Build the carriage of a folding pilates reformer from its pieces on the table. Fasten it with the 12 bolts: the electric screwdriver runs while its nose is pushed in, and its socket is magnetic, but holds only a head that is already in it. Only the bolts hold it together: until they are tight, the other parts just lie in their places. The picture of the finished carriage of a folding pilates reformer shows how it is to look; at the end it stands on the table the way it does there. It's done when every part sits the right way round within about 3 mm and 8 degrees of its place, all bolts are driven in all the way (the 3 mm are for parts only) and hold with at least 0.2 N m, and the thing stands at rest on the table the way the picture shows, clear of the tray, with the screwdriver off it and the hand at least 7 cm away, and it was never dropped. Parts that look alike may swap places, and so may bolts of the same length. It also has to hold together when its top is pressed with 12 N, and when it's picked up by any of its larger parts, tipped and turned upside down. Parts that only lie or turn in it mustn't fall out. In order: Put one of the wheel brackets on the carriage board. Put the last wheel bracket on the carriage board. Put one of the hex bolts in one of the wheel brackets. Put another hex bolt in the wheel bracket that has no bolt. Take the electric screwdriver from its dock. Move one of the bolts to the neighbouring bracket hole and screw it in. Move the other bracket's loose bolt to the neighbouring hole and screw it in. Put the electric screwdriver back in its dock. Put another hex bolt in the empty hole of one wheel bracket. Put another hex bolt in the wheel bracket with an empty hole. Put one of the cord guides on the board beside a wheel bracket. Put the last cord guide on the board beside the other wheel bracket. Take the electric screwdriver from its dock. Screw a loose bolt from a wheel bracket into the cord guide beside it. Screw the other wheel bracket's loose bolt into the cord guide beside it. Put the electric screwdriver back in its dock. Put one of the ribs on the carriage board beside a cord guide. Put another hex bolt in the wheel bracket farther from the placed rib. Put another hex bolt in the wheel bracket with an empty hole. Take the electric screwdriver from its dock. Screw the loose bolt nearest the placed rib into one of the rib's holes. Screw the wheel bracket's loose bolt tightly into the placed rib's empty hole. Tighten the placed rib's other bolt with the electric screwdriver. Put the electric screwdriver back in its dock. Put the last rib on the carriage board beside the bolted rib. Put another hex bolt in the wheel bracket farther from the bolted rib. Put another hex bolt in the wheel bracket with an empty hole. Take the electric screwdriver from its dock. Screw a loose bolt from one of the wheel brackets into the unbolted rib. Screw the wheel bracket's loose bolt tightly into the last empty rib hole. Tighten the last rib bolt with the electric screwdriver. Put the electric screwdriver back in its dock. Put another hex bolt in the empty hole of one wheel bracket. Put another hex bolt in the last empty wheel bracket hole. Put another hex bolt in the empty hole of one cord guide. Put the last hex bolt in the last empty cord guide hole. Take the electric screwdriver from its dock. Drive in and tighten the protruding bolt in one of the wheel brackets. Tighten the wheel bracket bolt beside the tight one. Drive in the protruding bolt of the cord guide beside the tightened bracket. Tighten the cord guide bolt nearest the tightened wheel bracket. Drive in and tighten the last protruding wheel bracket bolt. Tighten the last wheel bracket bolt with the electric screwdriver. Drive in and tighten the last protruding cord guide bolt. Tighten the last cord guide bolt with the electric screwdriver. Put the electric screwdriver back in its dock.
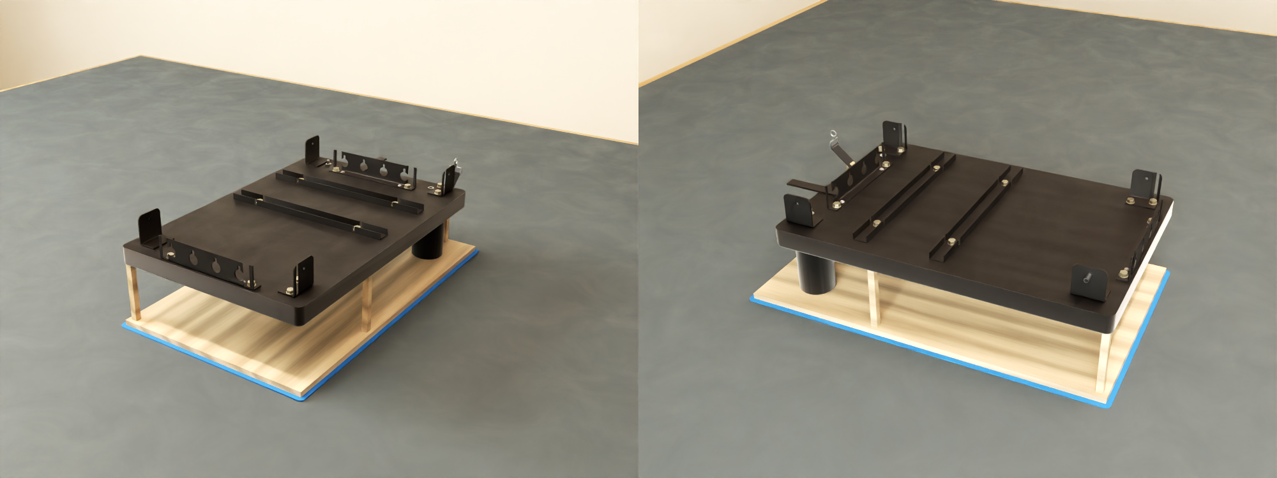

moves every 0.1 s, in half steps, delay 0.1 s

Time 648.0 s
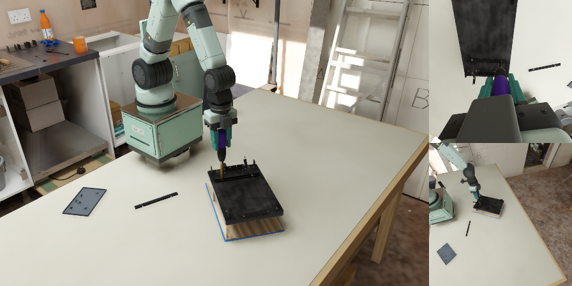C530 R500657518500600500410500456034e468534556

hold
hold
hold
R500504500
R500506500
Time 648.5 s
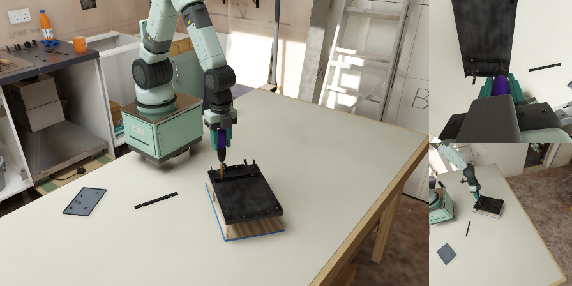C530 R500657518500600500410500456034e468534556

R500508500
R500508500
R500508500
hold
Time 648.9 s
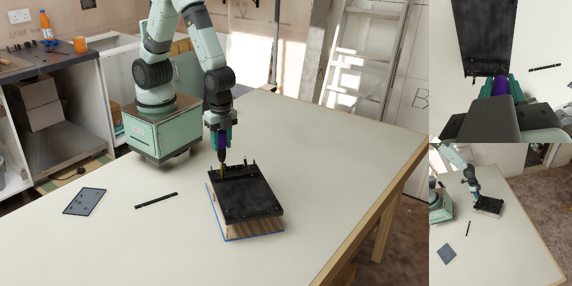C530 R500658518500600500410500456034e469534555

hold
hold
hold
hold
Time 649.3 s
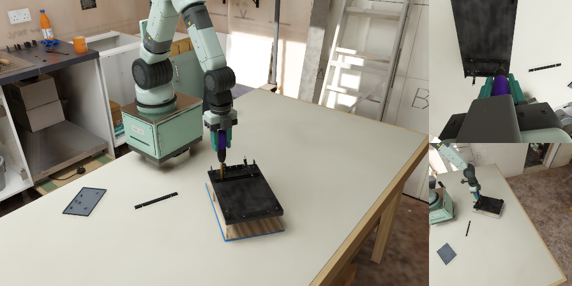C530 R500658518500600500410500456034e469534555

hold
R500506500
hold
hold
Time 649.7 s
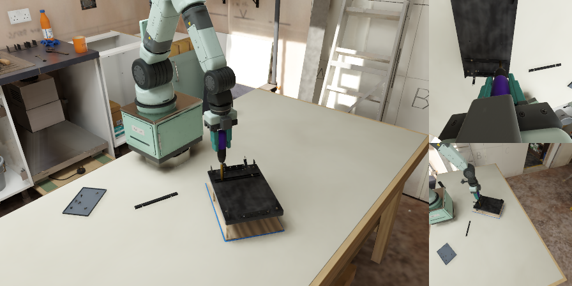C530 R501658518500600500410500456034e469534555

R499506502
hold
R500506500
R500506500
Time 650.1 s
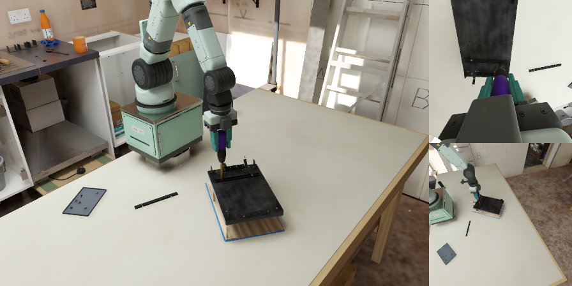C530 R500658518500600500410500456034e469534555

hold
hold
hold
R500506500
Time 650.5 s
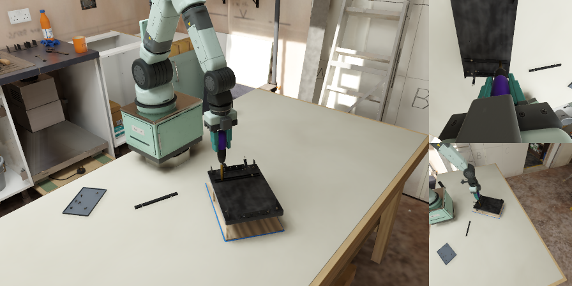C530 R500658518500600500410500456034e469534555

hold
hold
R500506500
hold
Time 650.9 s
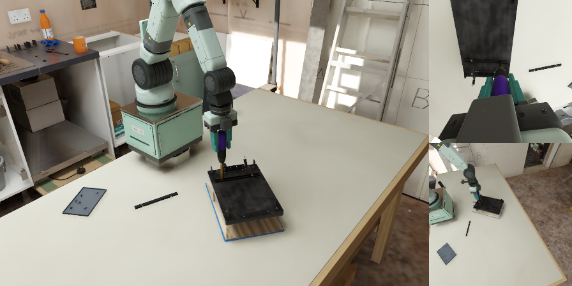C530 R500659518500600500410500456034e469535555

hold
R499506502
hold
hold
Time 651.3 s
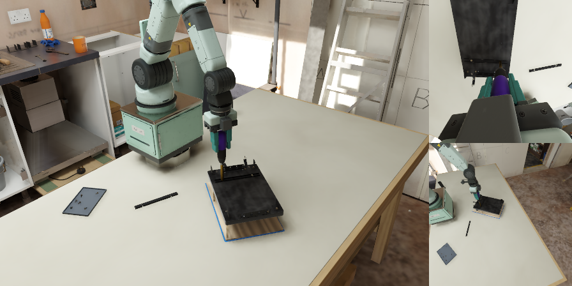C530 R500659518500600500411500455034e469535555

R500506500
hold
hold
hold
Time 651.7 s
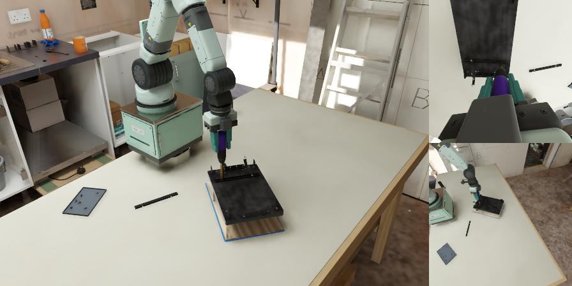C530 R500659518500600500410500456034e469535555

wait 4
Re512504502
hold
hold
hold
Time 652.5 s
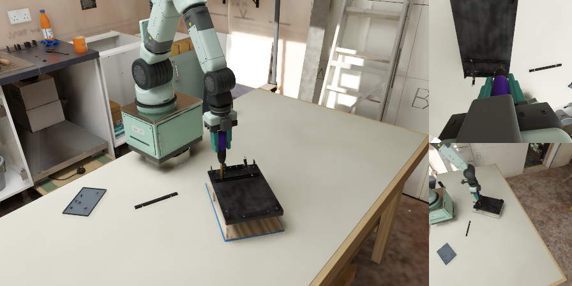C530 R500659518500600500410500456034e470535556

hold
hold
hold
hold
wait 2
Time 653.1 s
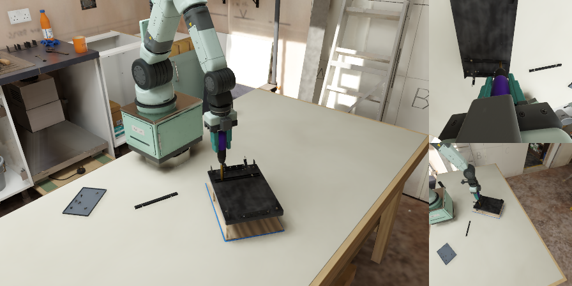C530 R500659518500600500410500456034e470535556

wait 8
R499502502
R499494502
R500488500
R500484500
R500474500
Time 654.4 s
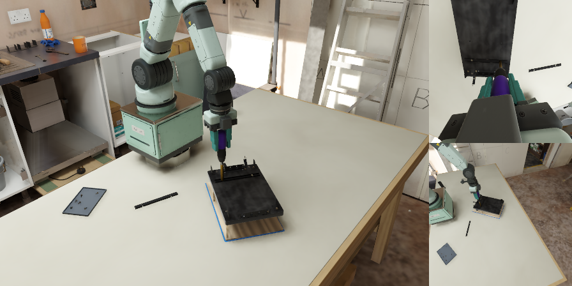C530 R500657518500600500410500456034e469534557

R502464501
R509460500500498500500
R522462501500494500500
R543468506500490500500
